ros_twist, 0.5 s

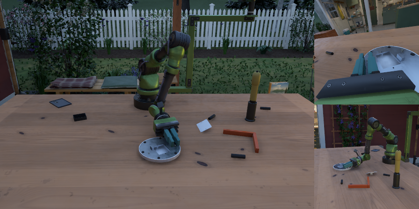R 461 105 36, 93 30 -20, 31 -95 -3, 13. Camera 1311 31 539, -92 1 -38, 1 100 0

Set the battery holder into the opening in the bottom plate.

twist: {linear: {x: -0.026, y: -0.038, z: 0.061}, angular: {x: -0.07, y: 0.02, z: 0.13}}
gripper: {position: 0.019}
